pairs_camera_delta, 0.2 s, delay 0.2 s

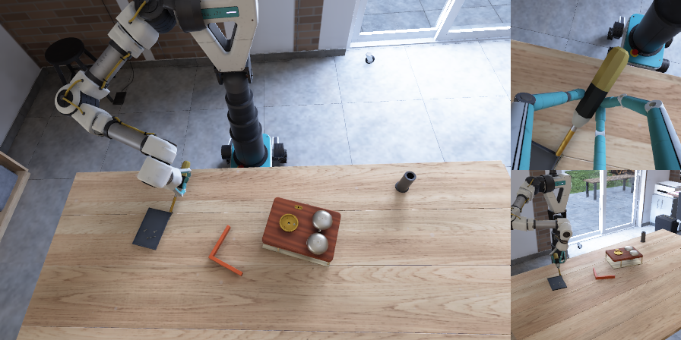R -284 47 1157, 4 13 99, 96 29 -7, 18, tips 0 -24 198, 3 11 195, -4 11 195. Base. Camera 1808, -9 -49 -86

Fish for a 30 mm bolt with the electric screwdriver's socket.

position x=+8 y=+2 z=-4 rotation rx=+0.0 ry=-0.1 rz=+0.0 grip=+3 thumb thumb_x=+0 thumb_y=+33 thumb_z=-12 index index_x=-21 index_y=-21 index_z=-13 middle middle_x=+22 middle_y=-20 middle_z=-13 | base forward=+0 left=+0 turn_left=+0.0
